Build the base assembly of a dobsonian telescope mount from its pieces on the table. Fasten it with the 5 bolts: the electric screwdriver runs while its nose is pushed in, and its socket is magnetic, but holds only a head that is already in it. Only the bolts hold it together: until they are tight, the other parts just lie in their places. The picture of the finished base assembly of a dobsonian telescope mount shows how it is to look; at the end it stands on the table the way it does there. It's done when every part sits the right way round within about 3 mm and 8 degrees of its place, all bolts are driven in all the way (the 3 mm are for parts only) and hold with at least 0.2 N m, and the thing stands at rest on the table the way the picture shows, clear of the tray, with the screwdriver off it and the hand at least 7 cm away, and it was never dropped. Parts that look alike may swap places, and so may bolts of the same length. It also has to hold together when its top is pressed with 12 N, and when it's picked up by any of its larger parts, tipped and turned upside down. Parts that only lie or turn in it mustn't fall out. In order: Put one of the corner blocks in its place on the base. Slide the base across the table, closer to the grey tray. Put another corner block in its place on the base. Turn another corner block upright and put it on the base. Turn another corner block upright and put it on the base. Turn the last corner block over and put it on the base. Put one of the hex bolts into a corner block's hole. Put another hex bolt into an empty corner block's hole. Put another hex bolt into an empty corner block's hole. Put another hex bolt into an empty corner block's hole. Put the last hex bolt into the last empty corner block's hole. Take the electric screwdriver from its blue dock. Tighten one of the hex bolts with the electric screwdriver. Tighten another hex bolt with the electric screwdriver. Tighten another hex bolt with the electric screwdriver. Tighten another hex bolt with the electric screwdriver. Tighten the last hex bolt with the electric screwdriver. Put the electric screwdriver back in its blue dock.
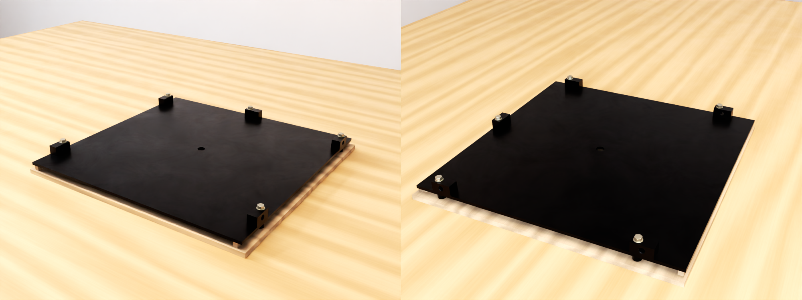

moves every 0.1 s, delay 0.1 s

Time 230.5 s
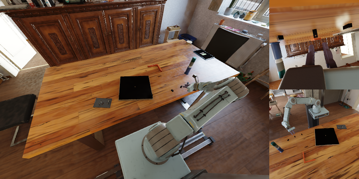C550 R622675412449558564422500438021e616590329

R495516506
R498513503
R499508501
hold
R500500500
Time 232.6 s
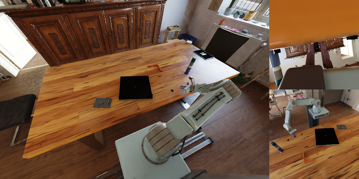C550 R619683415449558564422500437012e615596332

hold
hold
R500498500
R500493500
R500487499
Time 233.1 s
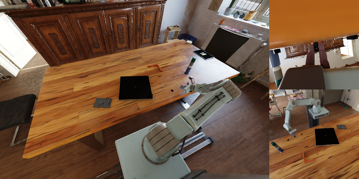C550 R619682415449558564422500437011e615596332

R500483499
R500483500
R500490500
hold
R500500500
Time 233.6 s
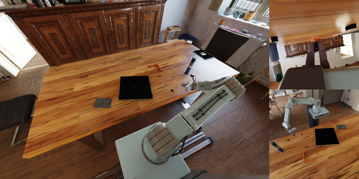C550 R619675415449558564422500437011e614590331

hold
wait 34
R498495500499498500500
R496486501498496499500
R491480502496493497500
R485481503494488494500
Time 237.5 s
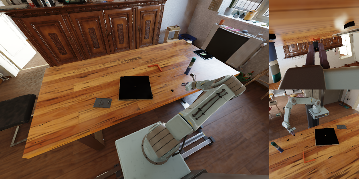C550 R618672415448559561424500435011e613588332

R481484504494485493500
R480487505494484493500
R481491504494484492500
R480492504494484491500
R480493503494484491500
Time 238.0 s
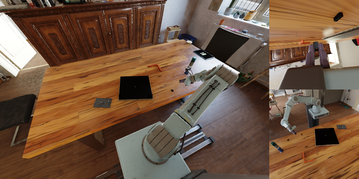C550 R609664417443572540444501417011e603580341

R481493504495484491500
R481495505496484491500
R481496504497484490500
R481496504497483490500
R482497505497484490500
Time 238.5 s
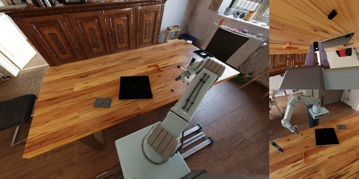C550 R599661419448584516471501404011e592575350

R483498505498484490500
R483498505499484490500e482495509
R483498505500484490500
R484499505500484490500
R483498505501483489500
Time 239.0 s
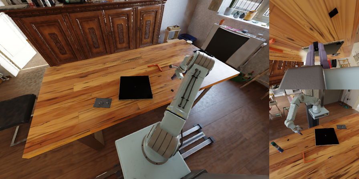C550 R589659422462593500501500400011e581572356

R483499506502484489500
R482498506502484490500
R482498507503484490500
R483499507503484490500
R483500507504484490500
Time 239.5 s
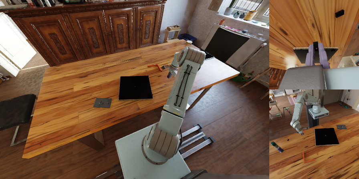C550 R580659425482598494531500405011e569568360

R482500507505484491500
R482500507505484491500
R482500507505484491500
R483500507506484492500
R482501508507484493500
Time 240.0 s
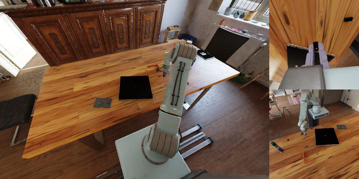C550 R571659429500600500559500419011e558563362

R482501508507484493500
R482502508508484493500
R481502508508484493500
R480503509508484494500
R481502509509484495500
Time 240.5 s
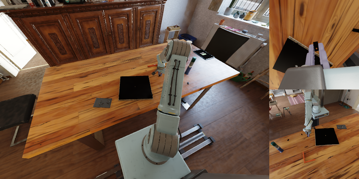C550 R561660434511598516580500441011e550559362

R481502509510484495500
R480503509510484495500
R480505508509484496500
R481506507509484497500
R481508508510484498500
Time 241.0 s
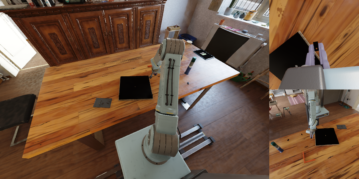C550 R550661439513593536595500467011e542557362

R481509509511484498500
R482512508510485499500
R482515508509486500500
R486517507508488500500
R491517504505492500500
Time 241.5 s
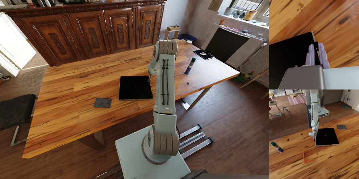C550 R540667443502584554600500496011e536560365

R495512501503497500500
R499506500501499500500
hold
hold
hold
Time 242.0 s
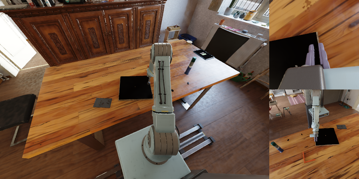C550 R538672444498581558600500504011e533565367

hold
hold
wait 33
R499506501
R498513502
R498516502
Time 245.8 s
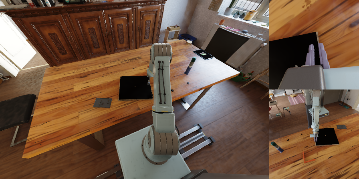C550 R537674445498581558600500504011e533565368

R499513501
R500508500
R500505500
R500503500
R500503500e495502501
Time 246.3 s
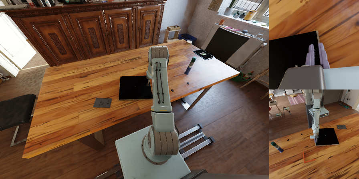C550 R537679445498581558600500503011e531570370

hold
hold
hold
R500501501
R500500501
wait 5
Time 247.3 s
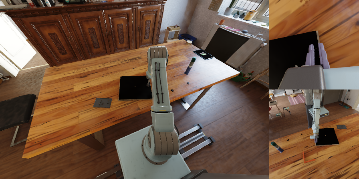C550 R537679445498581558600500503011e530570370

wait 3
R500500501500500500514
R500500501500500500504
R500500500500500500506
R499500499
R498499500
R498496500
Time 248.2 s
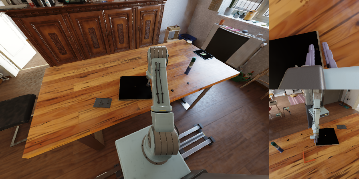C550 R537679445498581558600500503021e530570370

R499491500
R500487500
R499487500
R499491500
hold
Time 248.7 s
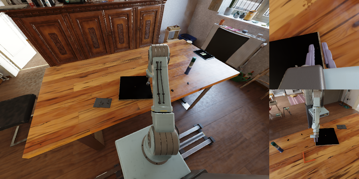C550 R536674445498581558600500503020e531566368

hold
hold
hold
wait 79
R503497499498499500500
R509491498495496500500
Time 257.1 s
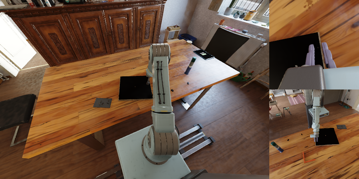C550 R536673445498582558600500504020e531566368

R516488496492494499500
R520491495491493498500
R521493495490492499500e561508490
R524495494488490499500
R526495493486489498513
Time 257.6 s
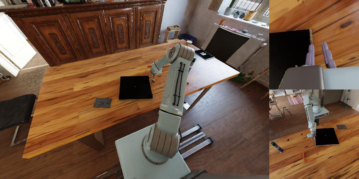C550 R545669442494590543599499516020e558565364

R528496492486488497500
R529496492485487496500
R531498493485487495500
R531499493486488494500
R531500493486488493500
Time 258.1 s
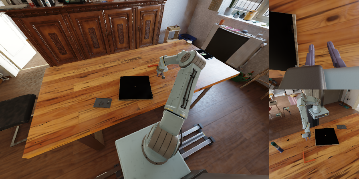C550 R561667438494598516593500538033e575574361

R531499493486488493500
R531500494487488493500
R532499494487488492500
R532500494487488491500
R531501494488488490500
